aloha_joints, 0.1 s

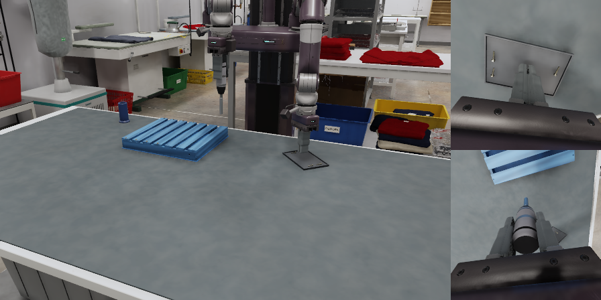R joints -26 38 18 83 -1 41 -58, 473 6 283, 0 -1 -100, -100 9 0, 33. L joints 15 54 48 67 -3 6 122, 422 287 42, 6 2 -100, -72 -70 -6, 2. Torso joints 839. Base. Camera 1628 515 532, -85 -36 -38, -39 92 0
[0.261, 0.946, 0.846, 1.170, -0.047, 0.113, 2.132, 0.02, -0.448, 0.660, 0.319, 1.440, -0.021, 0.722, -1.019, 0.35, 0.839, 0.000, 0.000, 0.000]

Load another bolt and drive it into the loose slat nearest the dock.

[0.229, 0.760, 1.084, 1.115, -0.146, 0.021, 2.075, 0.00, -0.448, 0.633, 0.308, 1.449, -0.019, 0.750, -1.021, 0.00, 0.826, 0.000, 0.000, 0.000]
